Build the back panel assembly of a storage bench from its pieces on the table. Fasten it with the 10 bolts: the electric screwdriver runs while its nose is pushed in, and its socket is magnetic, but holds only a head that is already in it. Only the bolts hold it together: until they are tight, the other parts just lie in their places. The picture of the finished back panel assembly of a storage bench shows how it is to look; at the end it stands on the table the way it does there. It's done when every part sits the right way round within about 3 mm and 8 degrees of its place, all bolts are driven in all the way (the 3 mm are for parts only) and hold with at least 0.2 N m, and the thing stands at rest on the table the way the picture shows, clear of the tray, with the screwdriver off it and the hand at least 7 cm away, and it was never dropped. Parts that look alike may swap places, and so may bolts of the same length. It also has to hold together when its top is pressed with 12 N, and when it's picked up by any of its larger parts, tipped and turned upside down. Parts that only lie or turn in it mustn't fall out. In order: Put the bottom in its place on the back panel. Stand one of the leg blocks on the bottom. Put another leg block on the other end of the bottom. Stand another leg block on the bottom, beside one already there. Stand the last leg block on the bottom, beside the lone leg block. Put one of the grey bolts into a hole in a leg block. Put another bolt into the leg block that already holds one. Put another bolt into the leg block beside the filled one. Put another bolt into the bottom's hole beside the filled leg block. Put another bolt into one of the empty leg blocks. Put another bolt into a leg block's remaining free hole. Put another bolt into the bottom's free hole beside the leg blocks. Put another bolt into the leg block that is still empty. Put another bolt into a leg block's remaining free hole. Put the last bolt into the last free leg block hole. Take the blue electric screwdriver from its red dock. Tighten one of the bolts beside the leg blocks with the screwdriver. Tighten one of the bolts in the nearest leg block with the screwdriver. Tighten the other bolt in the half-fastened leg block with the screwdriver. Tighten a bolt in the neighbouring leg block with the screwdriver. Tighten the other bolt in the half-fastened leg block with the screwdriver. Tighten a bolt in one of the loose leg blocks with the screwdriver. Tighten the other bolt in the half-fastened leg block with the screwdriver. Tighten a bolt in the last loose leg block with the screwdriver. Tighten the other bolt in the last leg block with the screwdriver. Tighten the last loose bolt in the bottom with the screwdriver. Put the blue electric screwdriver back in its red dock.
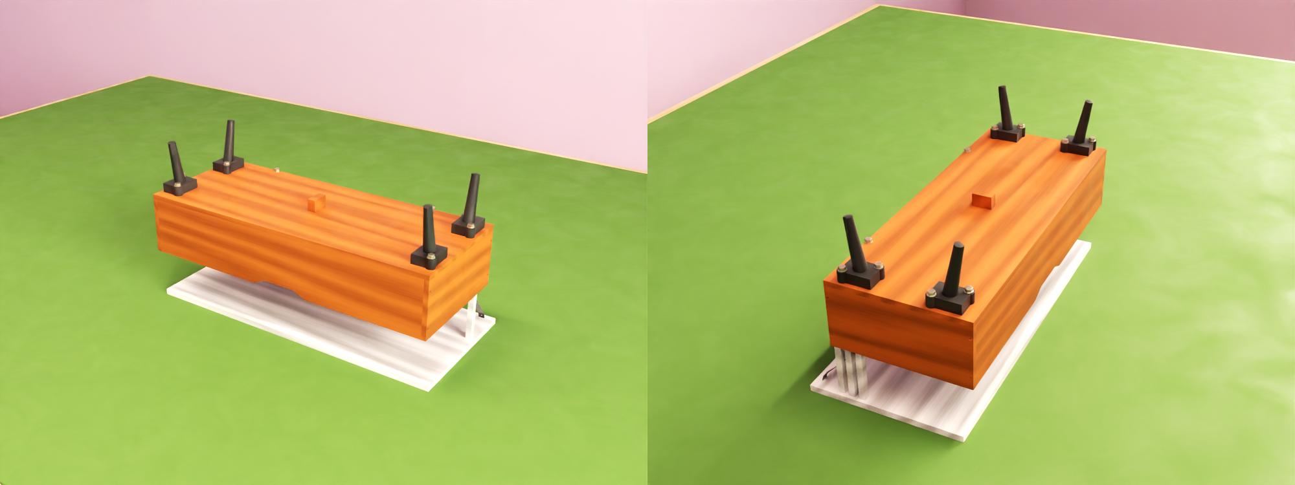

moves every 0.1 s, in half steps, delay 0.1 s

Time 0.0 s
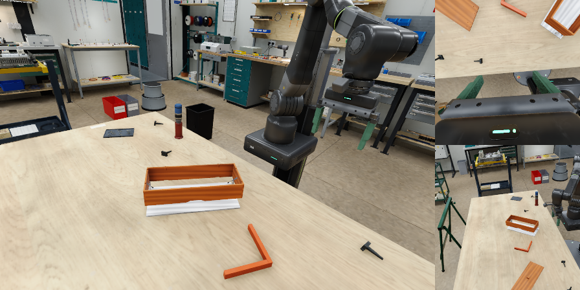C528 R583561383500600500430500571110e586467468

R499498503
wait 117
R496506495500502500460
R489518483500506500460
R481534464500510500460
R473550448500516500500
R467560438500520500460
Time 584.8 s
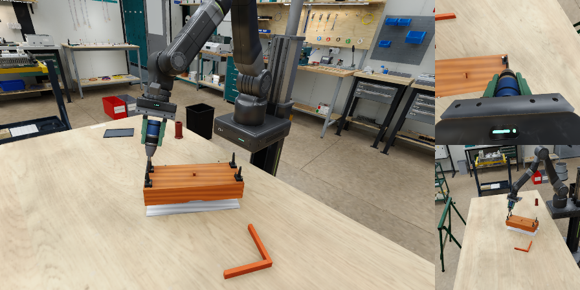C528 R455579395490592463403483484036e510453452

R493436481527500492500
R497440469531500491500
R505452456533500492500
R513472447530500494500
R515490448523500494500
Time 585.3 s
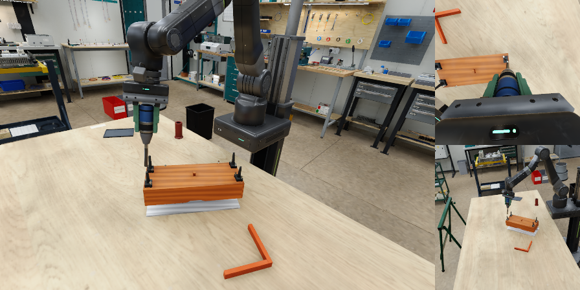C528 R455565386496599489402494481036e512456445

R514498463515500495500
R510498481508500497500
R506498494
R502498499500500500500
hold
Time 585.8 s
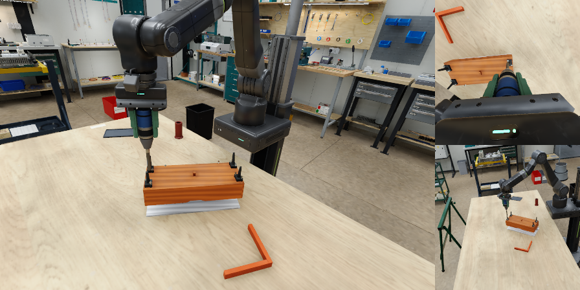C528 R458565379499600499402499481036e511460439

R501496502
hold
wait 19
R501506504
R502524506
R500536506
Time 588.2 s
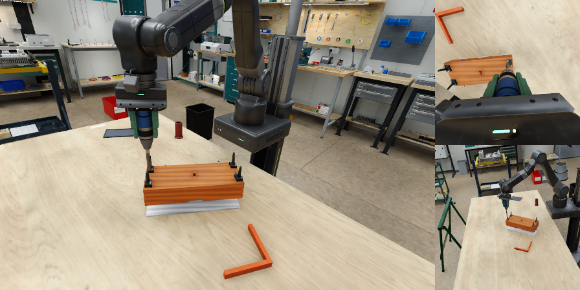C528 R458567379499600499402499481036e511461438

R500536506
R499528504
R499514504
R499506504
R499504504
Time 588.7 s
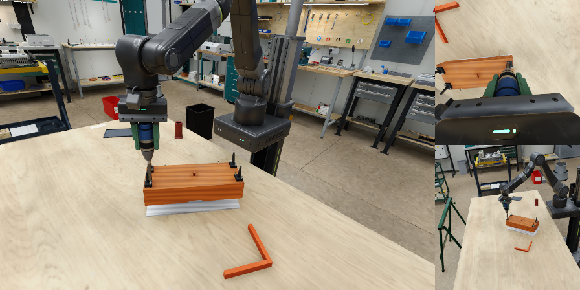C528 R457575379499600499402499481036e509463436

R501504502
R501502502
R501500502
R501502502
R501502502
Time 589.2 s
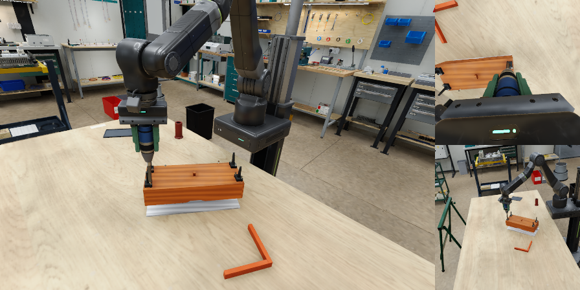C528 R457576380499600499402499481036e508463435

R501504502
hold
hold
R501502502
hold
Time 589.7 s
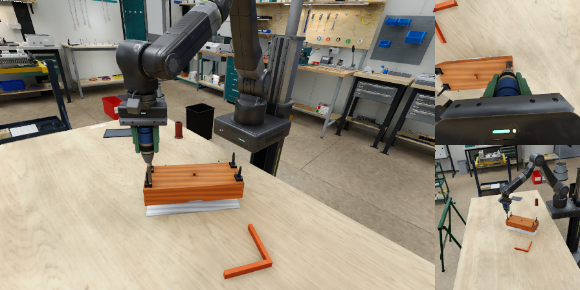C528 R457577380499600499402499481036e508464435

hold
hold
R501504502
hold
R503504503
hold
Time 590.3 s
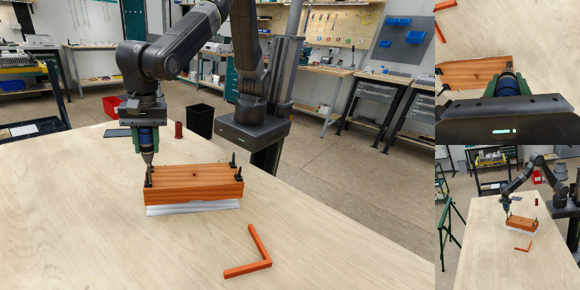C528 R457577379500600499402499481036e508464434

hold
hold
R501504504
hold
R501502502
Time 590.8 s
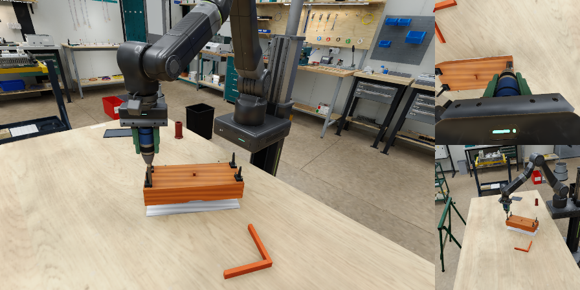C528 R457578380499600499402499481036e508464435

R500502500
R500504500
R501506502
hold
R503504501
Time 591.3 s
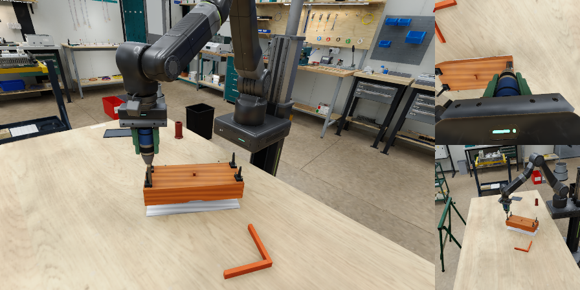C528 R457578380500600499402499481036e508464434

hold
hold
R501504502
hold
hold
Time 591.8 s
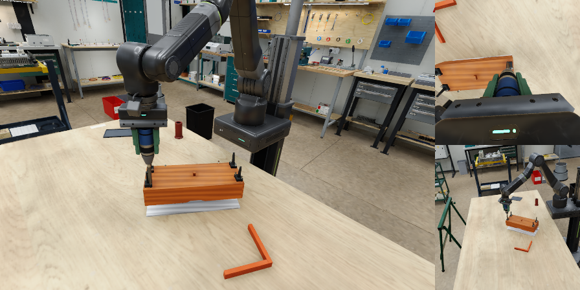C528 R457578380499600499402499481036e508464434

hold
hold
hold
R501504502
hold
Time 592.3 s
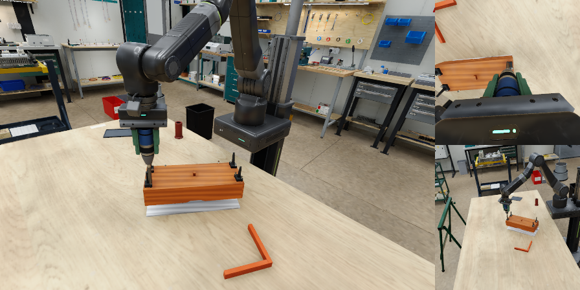C528 R457578380499600499402499481036e508464434

R503506501
hold
hold
hold
R501504502
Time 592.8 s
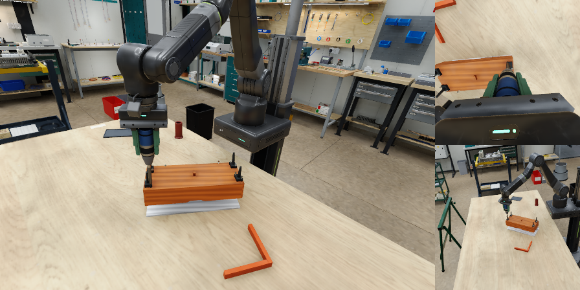C528 R457579380499600499402499481036e508464434

hold
hold
R501506502
hold
hold
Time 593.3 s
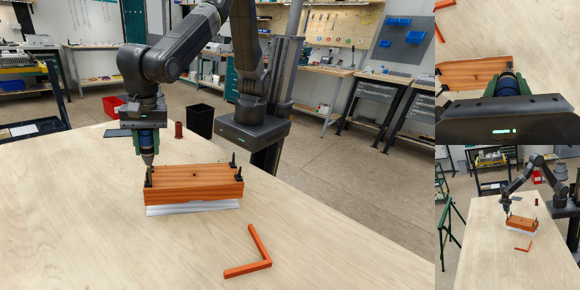C528 R457579380499600499402499481036e508464434

hold
hold
hold
R503506501
hold
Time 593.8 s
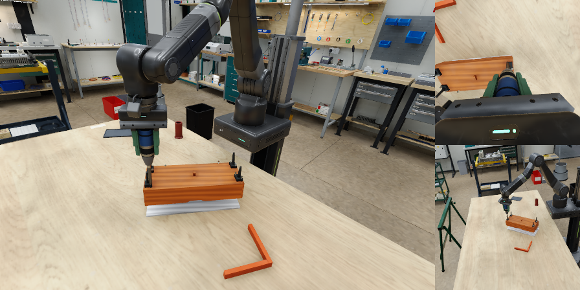C528 R457579380500600499402499481036e508464434

hold
hold
hold
R501506502
hold
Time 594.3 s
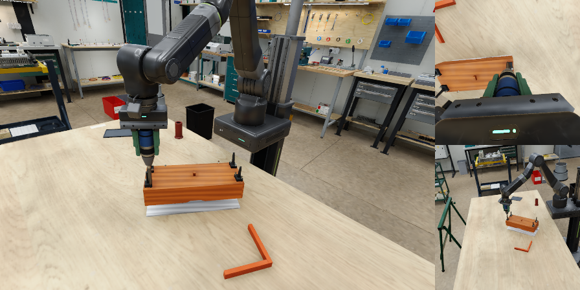C528 R457579380499600499402499481036e508464434

hold
hold
hold
hold
R503506501
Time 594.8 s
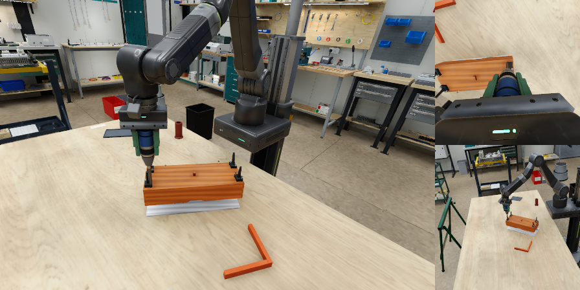C528 R457579380499600499402499481036e508465434

hold
hold
hold
R501506502
hold
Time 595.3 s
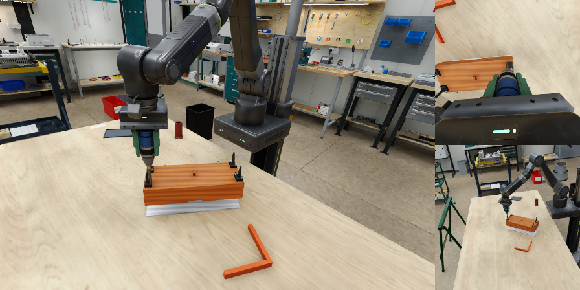C528 R457580380499600499402499481036e508465433

hold
hold
hold
hold
hold
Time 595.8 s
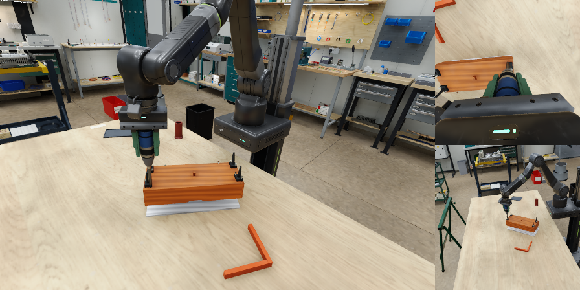C528 R457580380499600499402499481036e508465433

hold
hold
hold
hold
hold
hold
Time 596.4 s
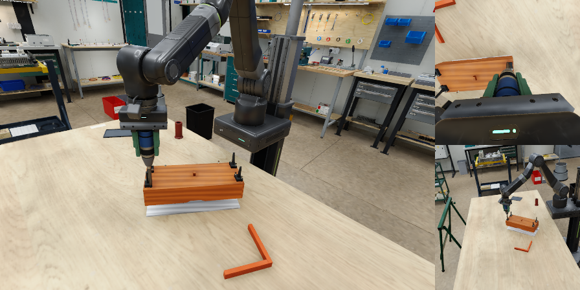C528 R457580380499600499402499481036e508465433

hold
hold
hold
hold
hold
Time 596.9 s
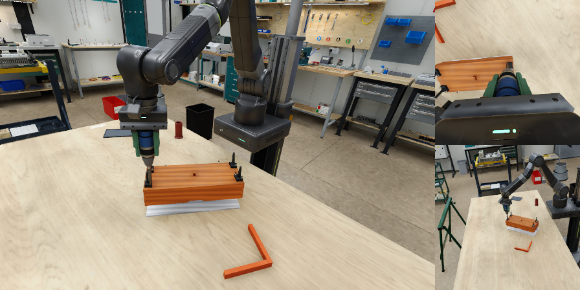C528 R457580380499600499402499481036e508465433

hold
hold
hold
hold
hold
hold
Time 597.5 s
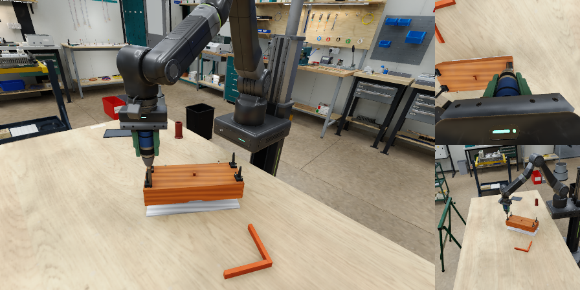C528 R457580380499600499402499481036e508465433

hold
hold
hold
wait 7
R505504502499500503500
R511504502500500511500
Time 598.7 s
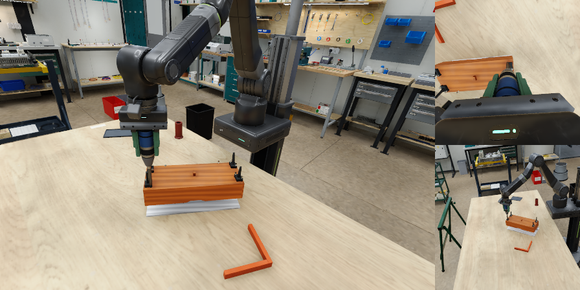C528 R457580380499600499402499481036e508465433

R518504502500500519500
R524504502501500527500
R530506502501500532500
R532508501500500534500
R532508501500500530500
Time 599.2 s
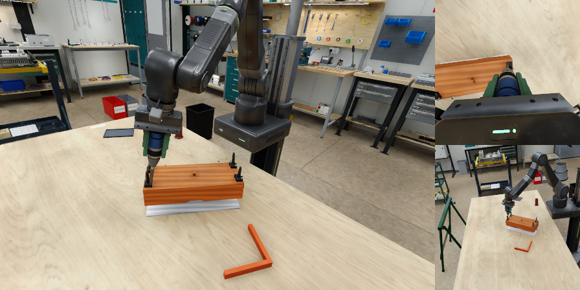C528 R462580379478598500404479481036e516461434

R528506501500500523500
R522496501498498513500
R512476504
R506450506500500494500
R508428505500502489500
